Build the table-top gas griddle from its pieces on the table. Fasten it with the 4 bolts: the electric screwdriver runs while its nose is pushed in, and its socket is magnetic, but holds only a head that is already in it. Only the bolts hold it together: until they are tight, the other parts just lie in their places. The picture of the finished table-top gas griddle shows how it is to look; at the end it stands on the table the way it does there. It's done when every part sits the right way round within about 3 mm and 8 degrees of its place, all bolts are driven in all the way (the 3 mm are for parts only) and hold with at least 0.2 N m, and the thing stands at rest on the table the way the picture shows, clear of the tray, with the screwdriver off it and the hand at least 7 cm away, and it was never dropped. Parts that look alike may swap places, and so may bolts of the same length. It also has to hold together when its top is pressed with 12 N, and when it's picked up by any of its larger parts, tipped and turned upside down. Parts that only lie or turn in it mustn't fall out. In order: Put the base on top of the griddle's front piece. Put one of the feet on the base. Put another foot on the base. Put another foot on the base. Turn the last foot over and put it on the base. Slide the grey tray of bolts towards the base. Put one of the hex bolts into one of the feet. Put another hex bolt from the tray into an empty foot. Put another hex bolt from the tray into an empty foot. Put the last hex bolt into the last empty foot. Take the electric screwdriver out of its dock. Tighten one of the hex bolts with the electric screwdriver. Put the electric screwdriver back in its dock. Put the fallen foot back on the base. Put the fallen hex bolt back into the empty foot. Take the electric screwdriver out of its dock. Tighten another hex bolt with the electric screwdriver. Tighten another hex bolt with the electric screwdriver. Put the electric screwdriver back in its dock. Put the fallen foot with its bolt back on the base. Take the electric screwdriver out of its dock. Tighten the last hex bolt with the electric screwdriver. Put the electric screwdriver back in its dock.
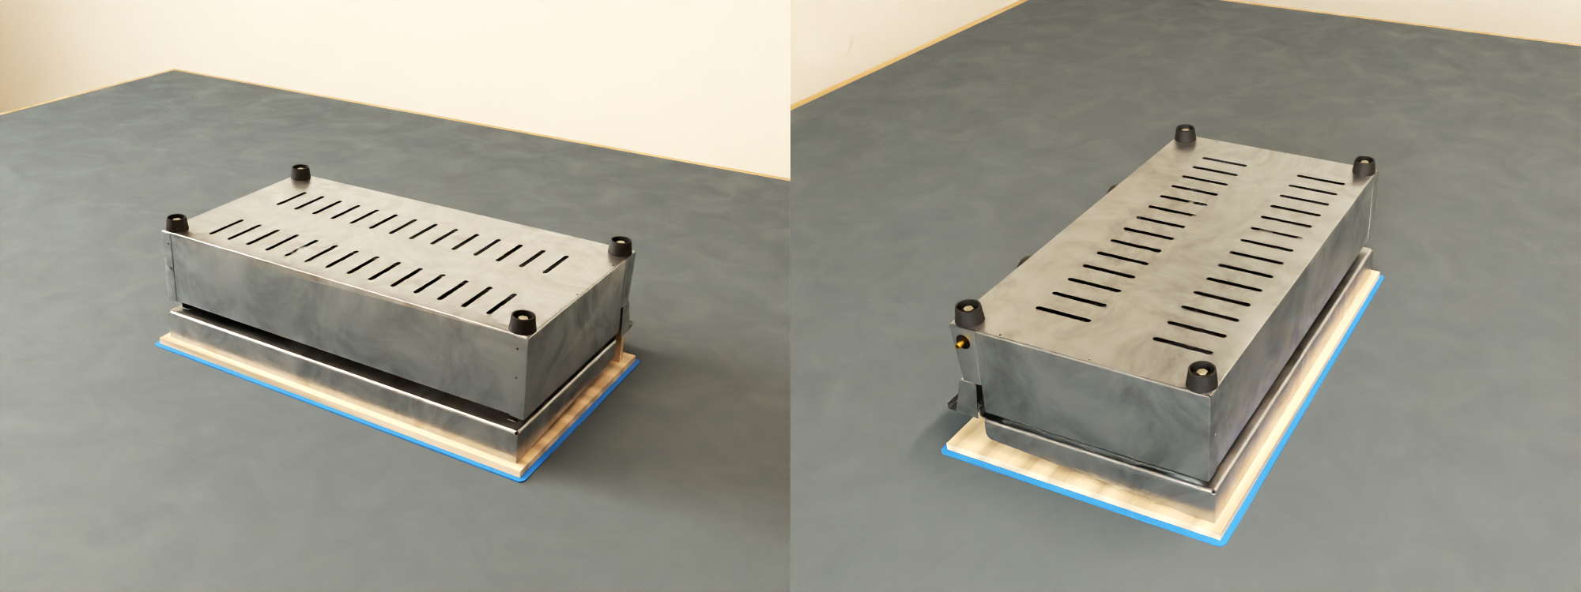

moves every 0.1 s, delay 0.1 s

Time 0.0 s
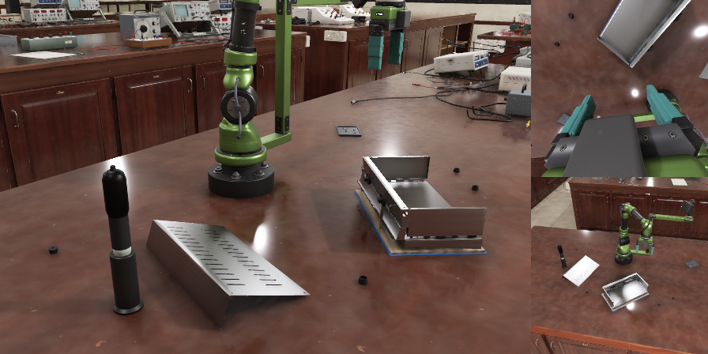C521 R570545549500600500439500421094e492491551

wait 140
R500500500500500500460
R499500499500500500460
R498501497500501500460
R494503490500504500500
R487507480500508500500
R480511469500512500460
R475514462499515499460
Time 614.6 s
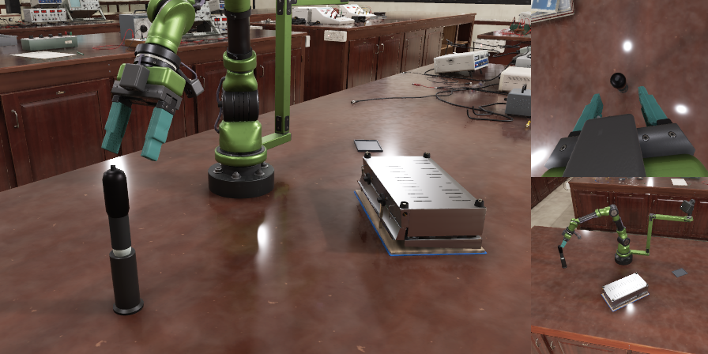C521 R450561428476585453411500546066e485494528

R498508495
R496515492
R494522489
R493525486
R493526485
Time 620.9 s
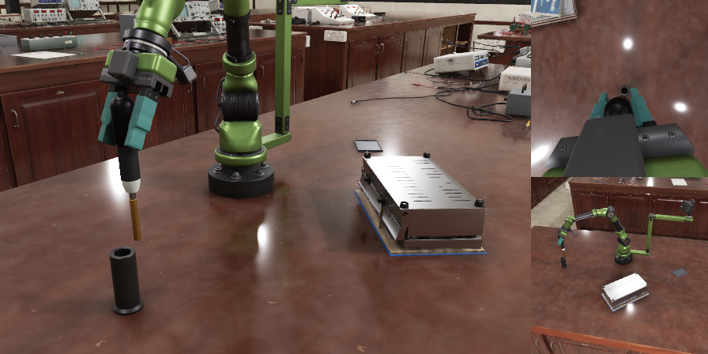C521 R452554426479588458411500545039e485495525

R540499539511497495500
R540499540511497495500
R540499541511497495500
R540499541510497495500
R540499540510496496500
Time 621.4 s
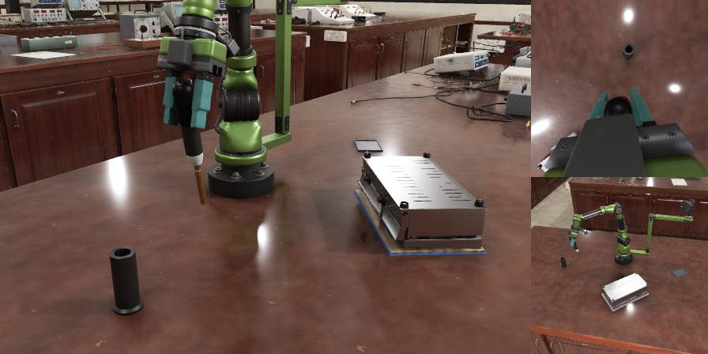C521 R473554447489596474408500540039e486491540

R540498539509496496500
R541498539508497497500
R540498539507497497500
R540498538506497498500
R540498538504497498500
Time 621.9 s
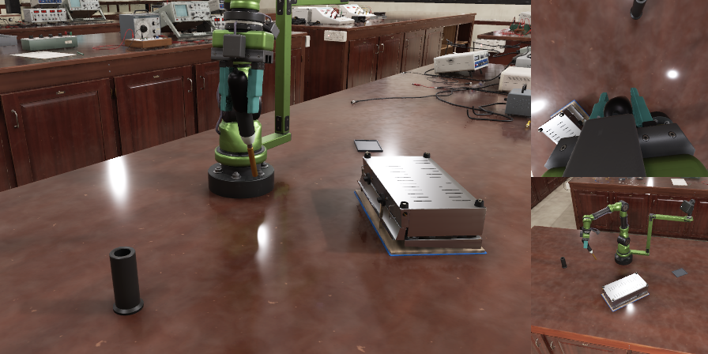C521 R494552468495599486406500534039e483490552

R539497539503497499500
R539497539502496499500
R539498539501496500500e495502520
R538499538500497500500
R537498536498497500500
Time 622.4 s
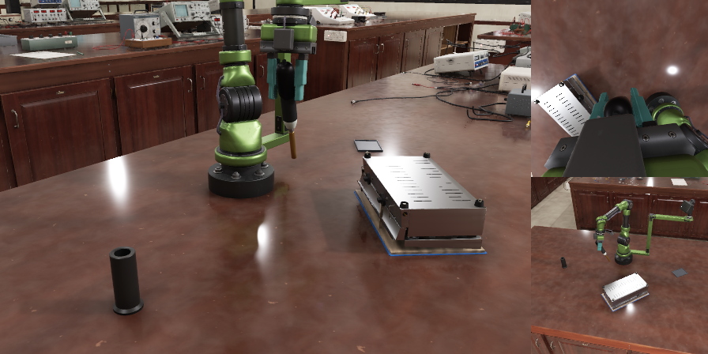C521 R514551488496599487404500528039e479492564

R539497536497497501500
R538497536496497501500
R537497536495497501500
R537496536493496501500
R538495535492496502500
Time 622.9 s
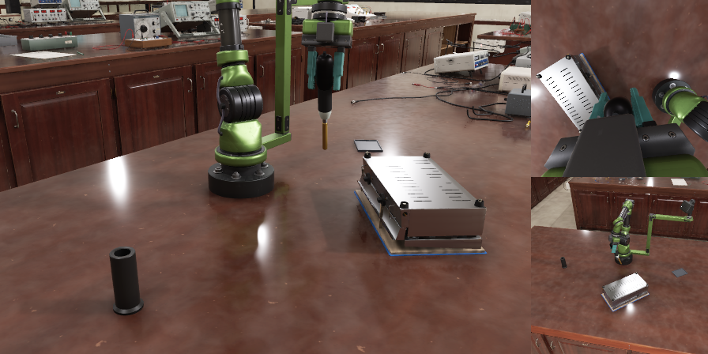C521 R534550508495597477403500522039e476493569

R538495534491497502500
R538496534490497502500
R539496535490496501500
R539497534490497502500
R537498533489497502500
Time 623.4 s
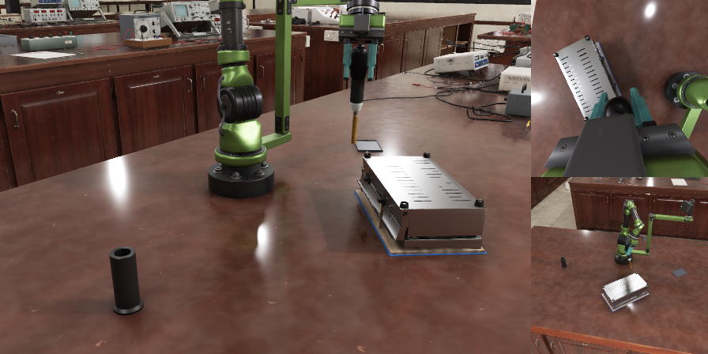C521 R554548526493591459401500517039e482491563

R534500530489497501500
R525504522492497500500
R516507514496498500500
R508506506
R502503502
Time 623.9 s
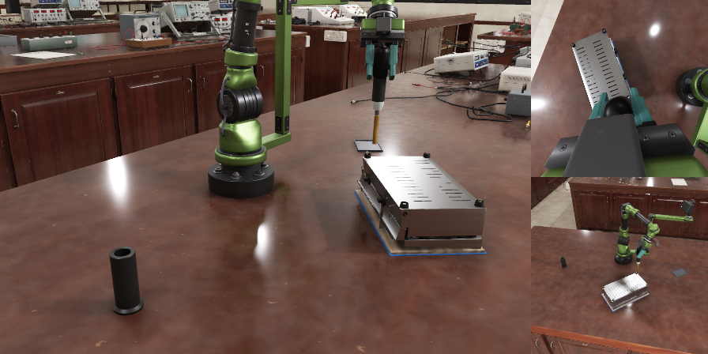C521 R566550537494585448401501513039e494491550

hold
hold
hold
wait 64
R497500499500500499500
R493500498501500498500
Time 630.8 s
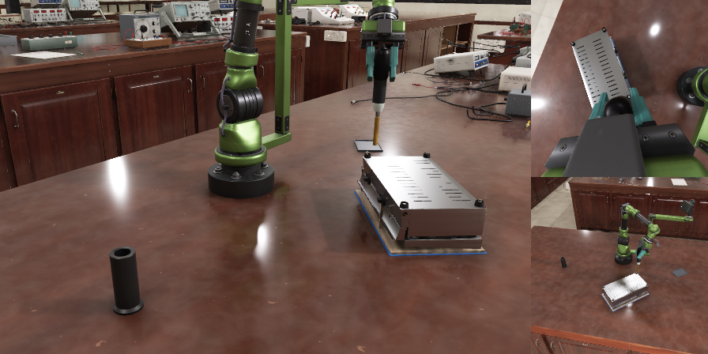C521 R566551537494585448401501513039e493491551

R489500497502500496500
R487501498501500494500
R486502499500501494500
R486502500501500495500
R488501500501500495500
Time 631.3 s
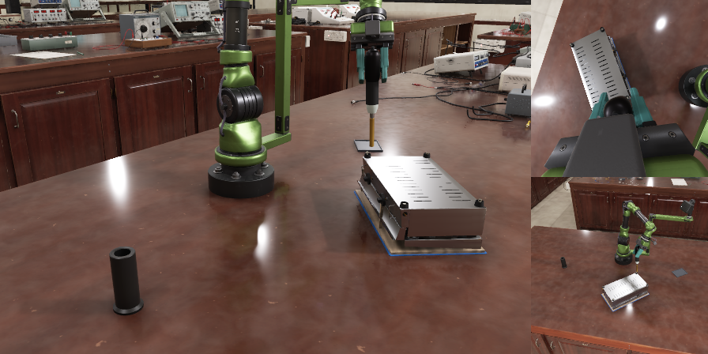C521 R559552535501587450401509513039e481492564

R490500499500500496500
R493501499500500498500
R497502500
R499502500
R500502501
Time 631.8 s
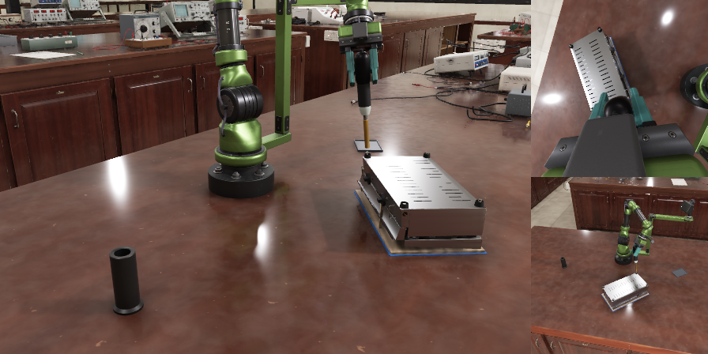C521 R556553535505587450402513513039e476493568

R500502501
hold
R500501500
hold
hold
